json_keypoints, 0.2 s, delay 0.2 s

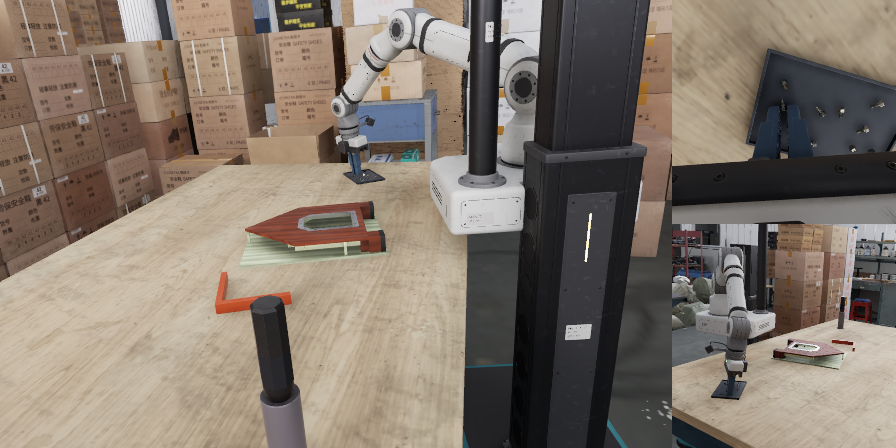R 627 391 16, 8 -11 -99, -77 -63 0, 6. Base. Camera -1004 390 427, 94 5 -34, 2 -100 -8
{"arm": {"points": [617.0, 404.3, 135.1, 637.2, 399.5, 16.2, 616.9, 382.9, 16.3]}, "base": [0.0, 0.0, 0.000]}

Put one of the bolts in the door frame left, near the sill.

{"arm": {"points": [617.1, 404.4, 151.9, 636.9, 399.2, 33.0, 617.6, 383.3, 33.1]}, "base": [-0.1, 0.0, 0.000]}
